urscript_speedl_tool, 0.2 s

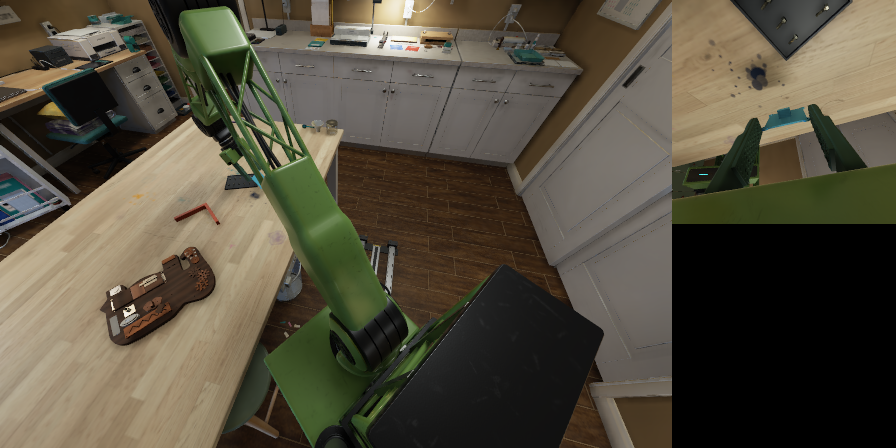R -347 616 764, 43 89 -16, 34 0 94, 61. Base. Camera 710, 0 78 63, 100 0 0

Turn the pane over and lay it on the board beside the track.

speedl(in_tool([0.068, -0.121, -0.068, -0.28, 0.53, -0.71]), a=5)
rq_move(114)
set_base([0.000, 0.000, 0.00])
